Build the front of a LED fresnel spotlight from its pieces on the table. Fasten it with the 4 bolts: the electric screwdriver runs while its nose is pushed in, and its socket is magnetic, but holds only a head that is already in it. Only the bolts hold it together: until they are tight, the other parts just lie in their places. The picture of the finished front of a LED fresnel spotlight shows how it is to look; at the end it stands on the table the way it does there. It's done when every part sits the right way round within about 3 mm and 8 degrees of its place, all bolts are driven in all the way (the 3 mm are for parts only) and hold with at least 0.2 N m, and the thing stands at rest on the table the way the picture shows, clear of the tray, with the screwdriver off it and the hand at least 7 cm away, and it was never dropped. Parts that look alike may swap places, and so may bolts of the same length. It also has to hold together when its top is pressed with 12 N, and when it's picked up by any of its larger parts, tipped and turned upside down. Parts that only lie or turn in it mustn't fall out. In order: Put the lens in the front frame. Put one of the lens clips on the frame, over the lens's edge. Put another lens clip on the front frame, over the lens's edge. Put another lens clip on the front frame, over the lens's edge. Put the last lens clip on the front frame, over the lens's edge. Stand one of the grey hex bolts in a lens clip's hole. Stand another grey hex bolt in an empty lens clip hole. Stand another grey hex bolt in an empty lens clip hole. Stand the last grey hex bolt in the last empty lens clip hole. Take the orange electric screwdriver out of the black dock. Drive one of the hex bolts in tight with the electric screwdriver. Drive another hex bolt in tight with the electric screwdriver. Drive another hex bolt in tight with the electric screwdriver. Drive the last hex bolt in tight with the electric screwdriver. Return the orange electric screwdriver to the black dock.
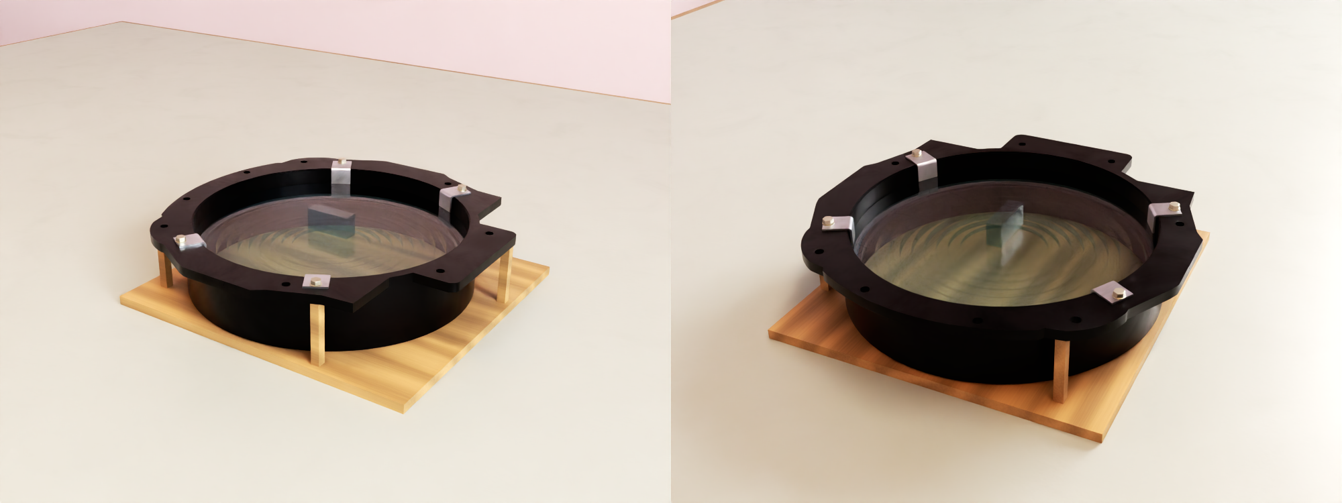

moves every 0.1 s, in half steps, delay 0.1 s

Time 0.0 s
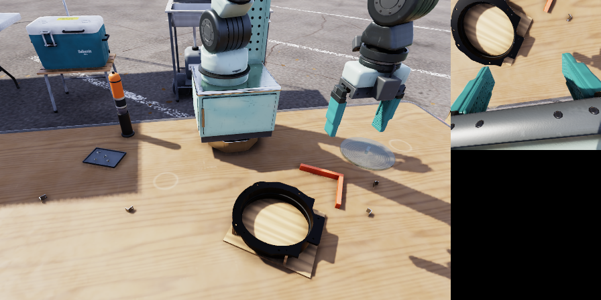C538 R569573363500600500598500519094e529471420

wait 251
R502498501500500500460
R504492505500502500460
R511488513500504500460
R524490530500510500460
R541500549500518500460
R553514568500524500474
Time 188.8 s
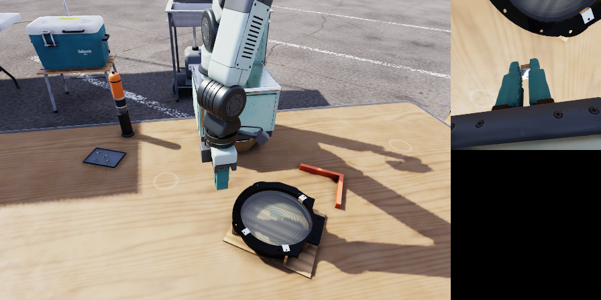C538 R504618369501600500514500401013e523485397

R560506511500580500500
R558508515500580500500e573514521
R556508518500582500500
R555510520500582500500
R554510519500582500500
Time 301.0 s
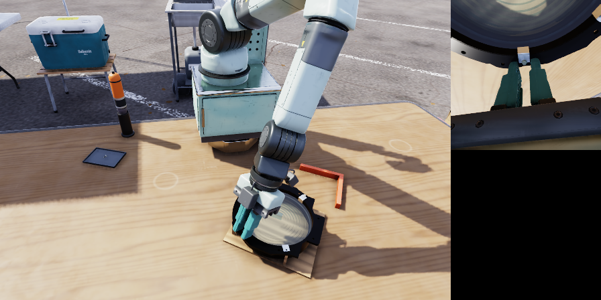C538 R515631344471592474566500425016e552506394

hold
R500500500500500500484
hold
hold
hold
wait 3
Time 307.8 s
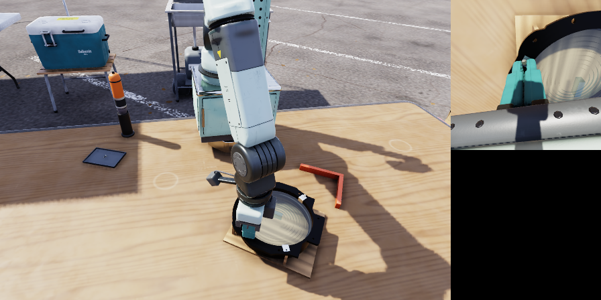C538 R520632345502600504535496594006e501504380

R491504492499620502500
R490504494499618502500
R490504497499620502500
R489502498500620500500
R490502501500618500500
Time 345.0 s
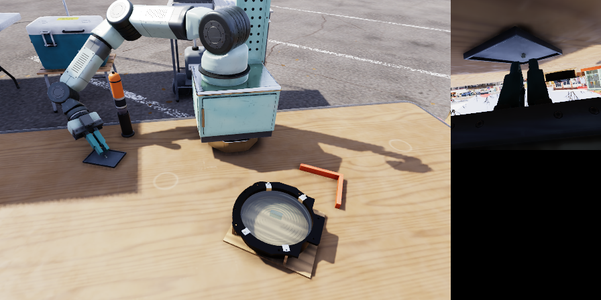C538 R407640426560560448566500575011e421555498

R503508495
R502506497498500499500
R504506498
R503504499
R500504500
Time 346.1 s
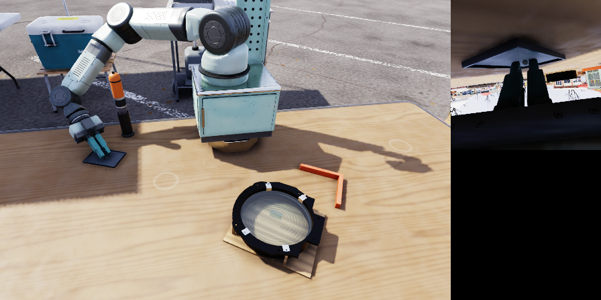C538 R407642424561559447566500575011e421558497

hold
hold
hold
R500500500500500500489
hold
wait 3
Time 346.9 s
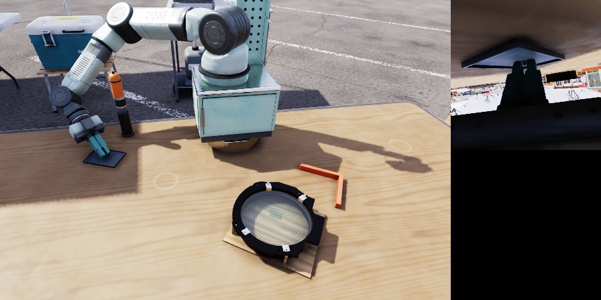C538 R407642425561559447566500575006e421557498

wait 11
R500496500
R500486500
R502470497
R507452492501502503500
R517436482502504504500
R532424472506506506500
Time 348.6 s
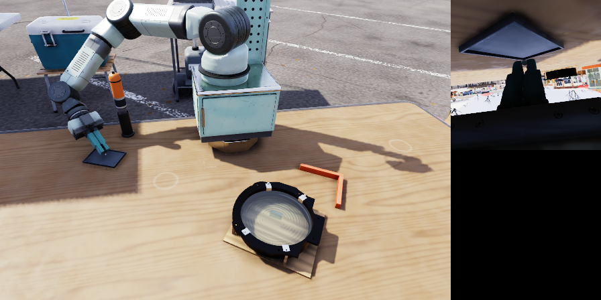C538 R408637424560560447566500575006e422553499

R548424461508506507500
R556436454508508509500
R565446447508510509500
R569458445510510510500
R572466442510510510500
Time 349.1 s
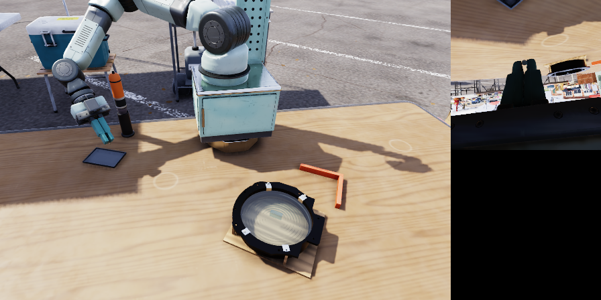C538 R420620414552568448571500570006e425531500

R575472442510512510500
R579474439512512511500
R579474439513512510500
R577476438513510510500
R577482438513512510500
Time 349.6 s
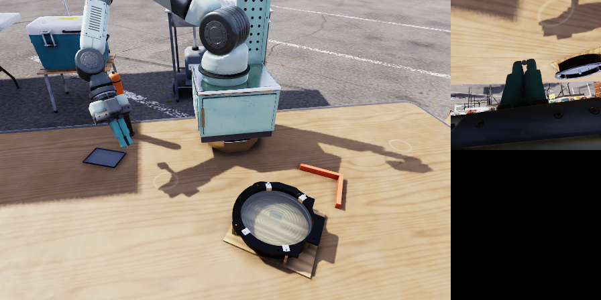C538 R440612398540578451578500563006e426510485

R576484433513512510500
R571486428513512510500
R566488425513510510500
R561490426514510508500
R566492429514512508500
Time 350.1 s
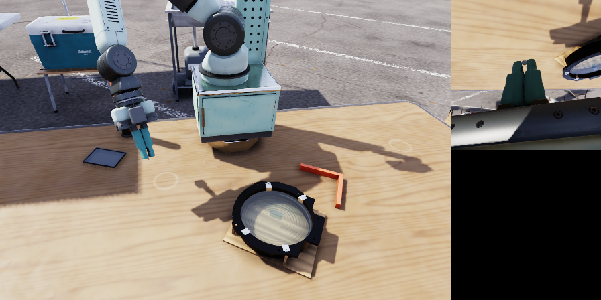C538 R459608381528586457584500555006e435491452

R576494433514512508500
R583498444512510507500
R591498453514510508500
R594498461514510508500
R592498460514510508500
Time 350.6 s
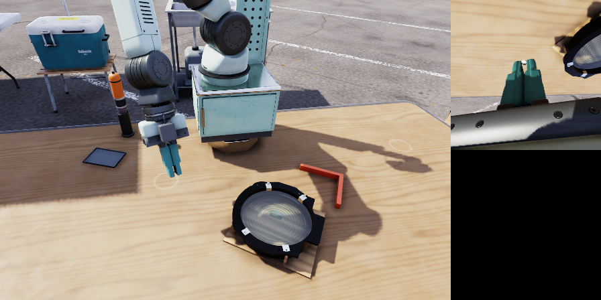C538 R479607365518592466589499546006e458481421

R589500457512510507500
R588502451514510508500
R582508453515510506500
R585512448515510506500
R585516448515510506500
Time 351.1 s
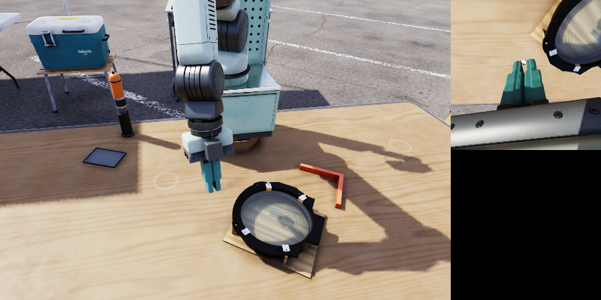C538 R501608354510597476593500537006e492478404

R588518447515510506500e608534460
R589522450516512504500
R584526454516512504500
R583532455516510504500
R583542455514510503500
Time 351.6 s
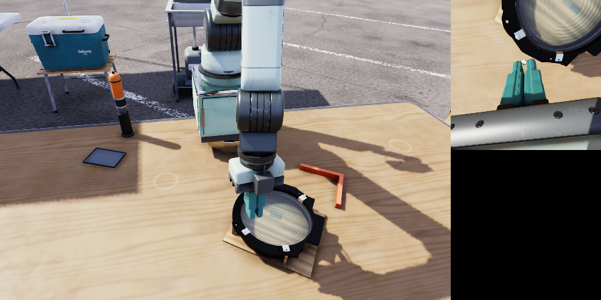C538 R523613342503599489596500527006e518487394

R572546458511510504500
R557550468508508502500
R538548478506504501500
R519538488503502499500
R507524495
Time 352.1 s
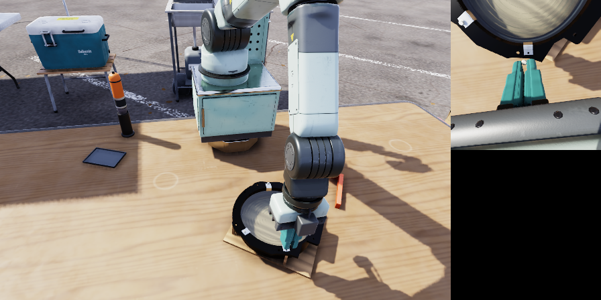C538 R539625333500600500598500520006e533504385

hold
R500504500
hold
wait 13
R499500502
R498502503
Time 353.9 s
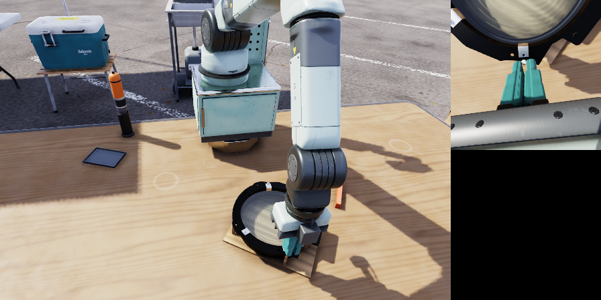C538 R541628332500600500598500520006e533507384

R498504503
R500504504
R500506504
R501506503
R499508502
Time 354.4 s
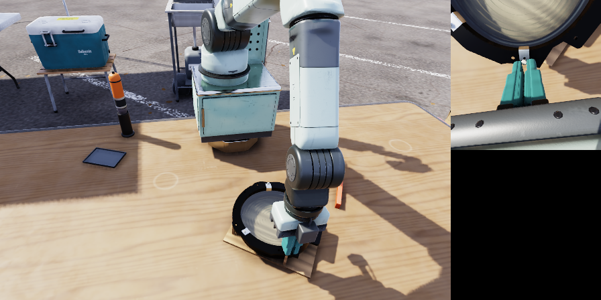C538 R540629333500600500598500520006e533506384

R499506502
R499506502
R500504500
R500504500
R500504500
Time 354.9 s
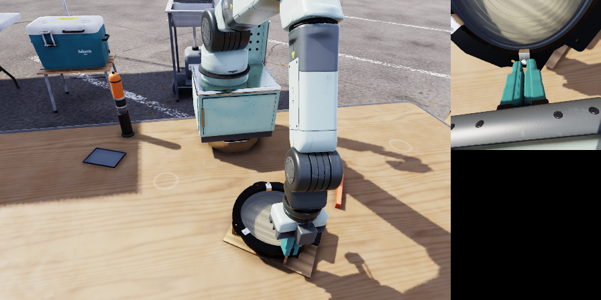C538 R540630333500600500598500520006e533507383

R500504500
hold
R500502500
R500504500
R501504498
R500500500
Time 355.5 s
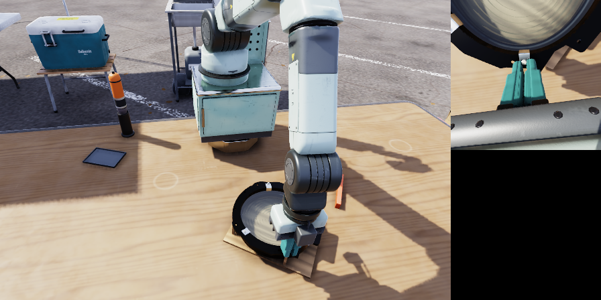C538 R540631333500600500598500520006e533508383

hold
R500500500
hold
hold
hold
hold
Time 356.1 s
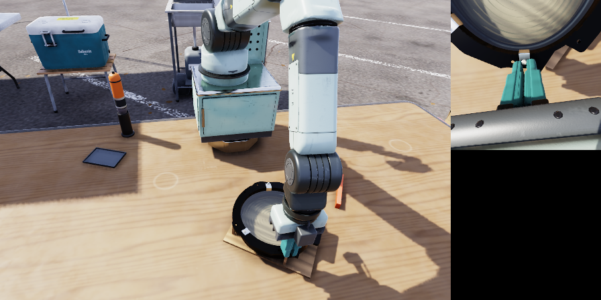C538 R540631333500600500598500520006e533508383

hold
hold
R500500500502496501500
R500498500502492501500
R502498501500492500500
hold
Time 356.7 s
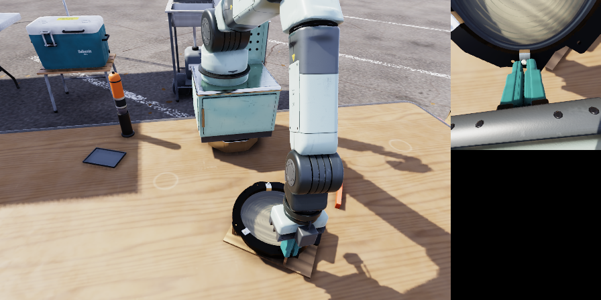C538 R540631333500600501597500523006e533508383

hold
R500502500
R500504500
R498504499
R500504500
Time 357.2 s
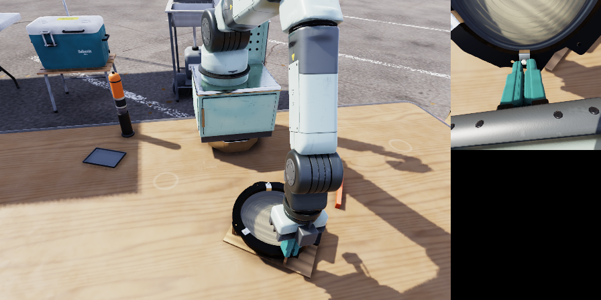C538 R540631333500600500597500524006e533508383

R500500500
hold
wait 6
R500498500
R500496500
R498496499
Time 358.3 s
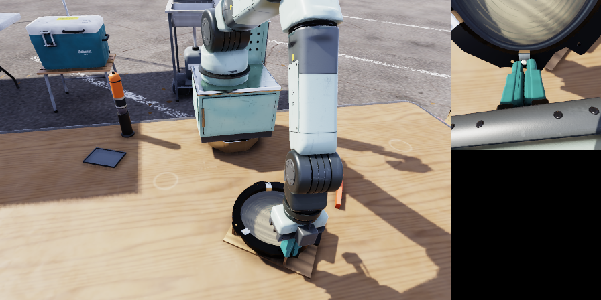C538 R540631333500600500597500524006e533508383

R498496499
hold
hold
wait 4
R500502500500504500500
R500502500500508500500
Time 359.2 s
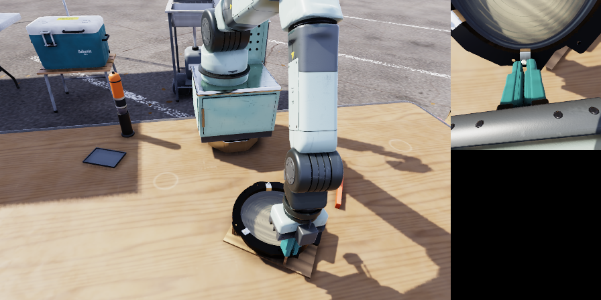C538 R540630333500600500597500524006e533507383

R500502500500508500500
hold
R500502500
hold
R500502500
R500502500
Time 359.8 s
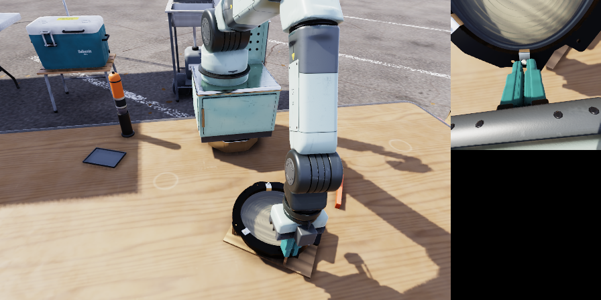C538 R540631333500600500598500520006e533508383

R500504500
R500504500
R500504500
R500506500
R500498500
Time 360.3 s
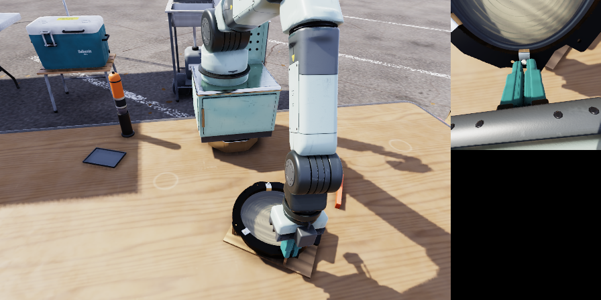C538 R540632333500600500598500520006e533508383

hold
R500496500
hold
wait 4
R500500500500498500500
R500500500502492501500
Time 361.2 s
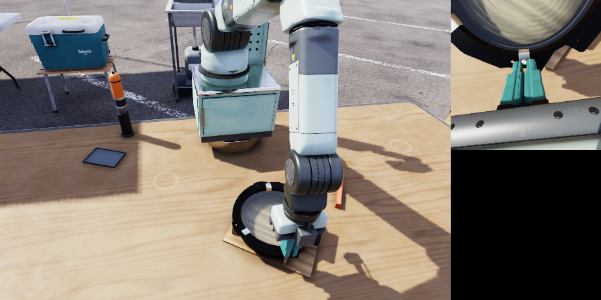C538 R540631333500600500598500520006e533508383

R500502500502488501500
R500504500
R500506500
R500506500
R500504500
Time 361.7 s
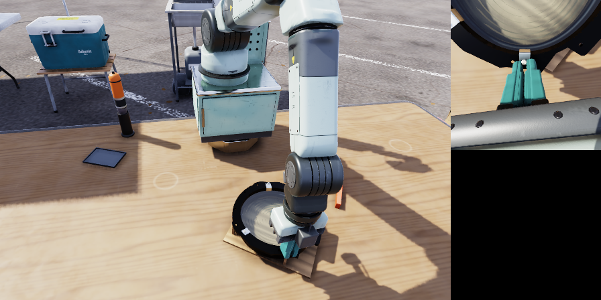C538 R540632333500600501597500525006e533509382

R500500500
hold
hold
hold
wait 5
R500500500500504500500
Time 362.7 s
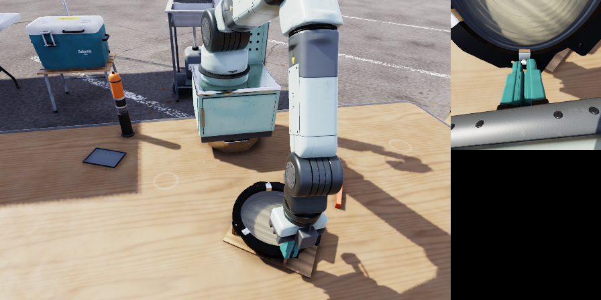C538 R540632333500600501597500525006e533509382

R501500498502508501500
hold
hold
hold
R500502500
hold
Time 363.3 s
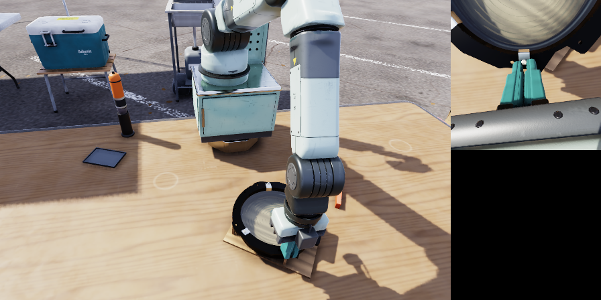C538 R540632333499600502598500522006e534510382

R502504501
R502504501
R500500500
hold
hold
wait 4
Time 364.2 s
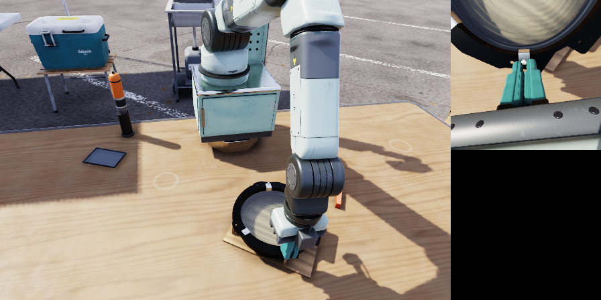C538 R540632333499600502598500522006e534510382

hold
R502500501500500500515
R502500501500500500510
hold
hold
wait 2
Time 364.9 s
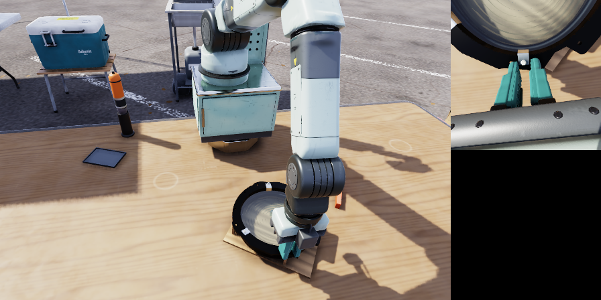C538 R541632333499600502598501522016e534510382

hold
R497500501498500499500
R497500501495500497500
R500498500489500496500
R502498501484500496500
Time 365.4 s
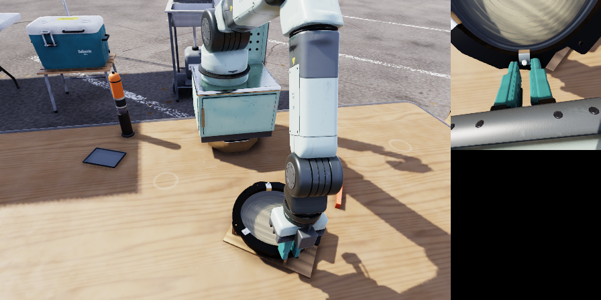C538 R540632333500600500598500522016e533509382

R502498501481500496500
R500496500480500495500
R500496500477500496500
R500496500477500496500
R501498498477500496500
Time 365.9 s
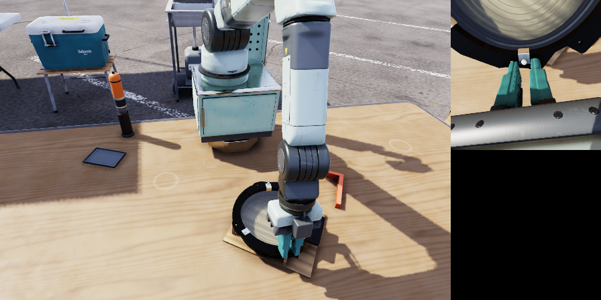C538 R540632333504599483598500522016e531504384

R499498497478500494500
R500498500478500494500
R500498500480500495500
R500500500488500498500
R500500500494500499500
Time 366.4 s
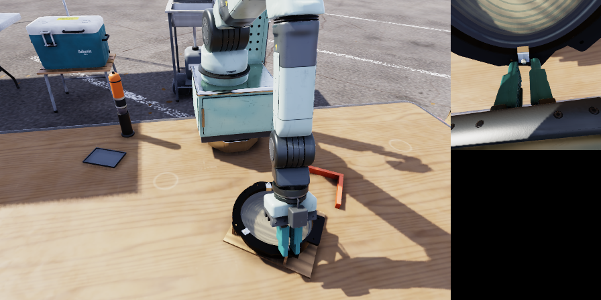C538 R540631333508593464598500522016e527501385

R500502500498500499500
hold
hold
hold
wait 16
R500500500502496501500
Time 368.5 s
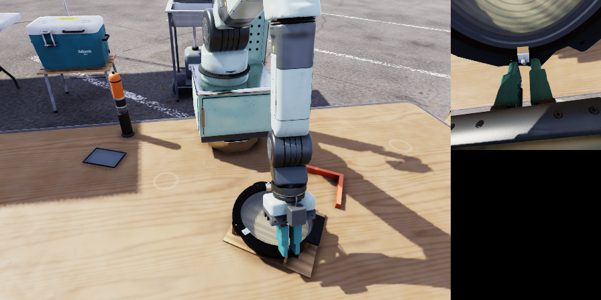C538 R540631333509592462598500522016e526502384

R500500500502494501500
hold
hold
hold
R502500501500500500484
hold
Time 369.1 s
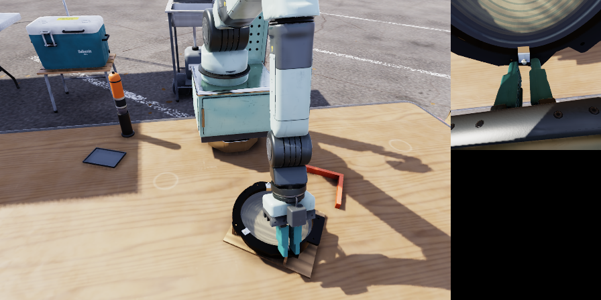C538 R540631333509592463597500524016e526502384

hold
hold
hold
hold
hold
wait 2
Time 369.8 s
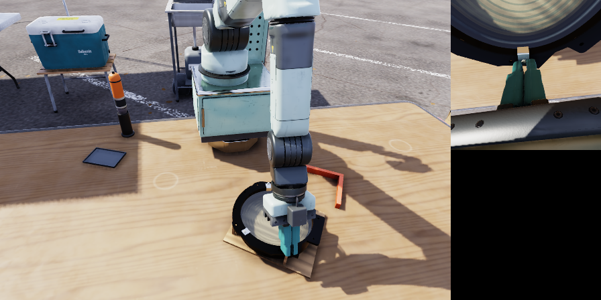C538 R541631333509592463597500524006e526502384

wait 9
R500502500504500500500
R500504500512500500500
R500504500518498501500
R500504500519498499500
R500504500519498499500
R500504500519500499500
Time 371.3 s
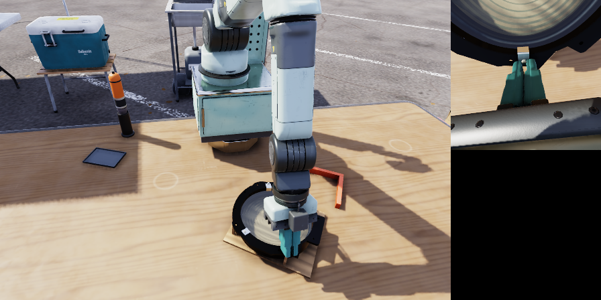C538 R541632333509596473597498525006e526502384

R500504500521500500500
R500506500519500499500
R500506500517498498500
R500504500517498498500
R500504500517500498500
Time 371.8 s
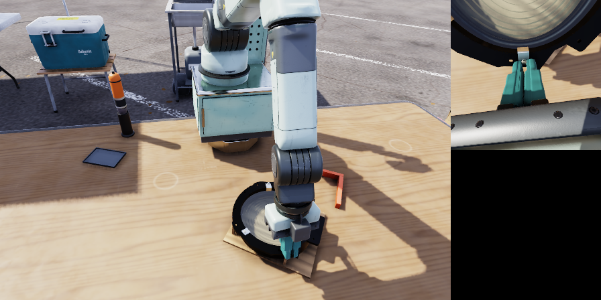C538 R541632332510599490597493525006e524505381

R500504500519500499500
R500504500516488500500
R503504499511470502500
R503504502504444500500
R505502503503418499500
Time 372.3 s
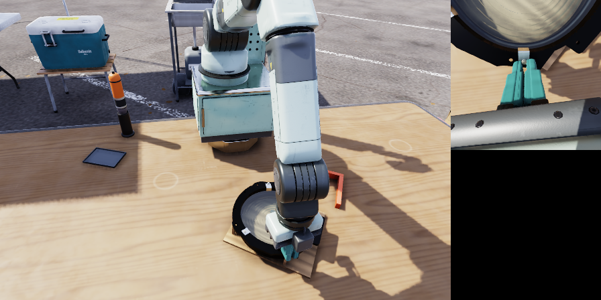C538 R541632332510599505594489533006e523510379

R506502506500400500500
R505502507500388500500
R502502508500388500500
R502502508500386500500
R499502509498388499500
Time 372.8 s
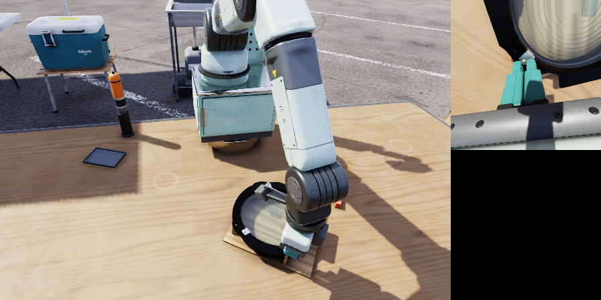C538 R542632334502599511536489593006e520513376

R498502508498388499500
R496502507498386499500
R494502506500386500500
R493502505500388500500
R491502504501390498500
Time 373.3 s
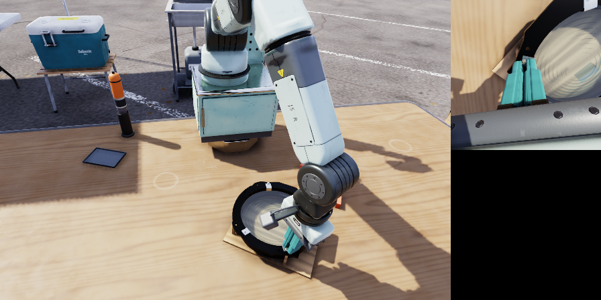C538 R542632336493599508450489586006e517512376

R490502501499386497500
R489502498499388497500
R490502497498394499500e478492501
R490502497498398499500
R493502496498422499500
